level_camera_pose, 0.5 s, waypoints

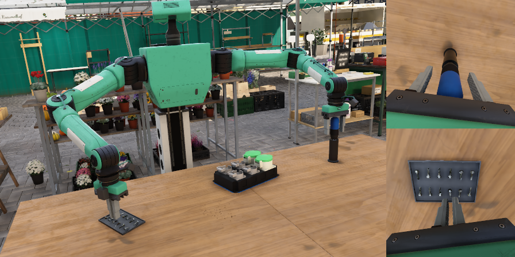R -307 552 978, 0 100 0, 85 0 -53, 8. L 614 450 1423, 0 100 0, -95 0 -32, 72. Base. Camera 600, -2 27 96, 100 7 0
R423638495500600500585500447008 L653613606500600500405500468072 B500500500

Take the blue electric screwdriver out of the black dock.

R423638495500600500585500447009 L654614606500600501405501468032
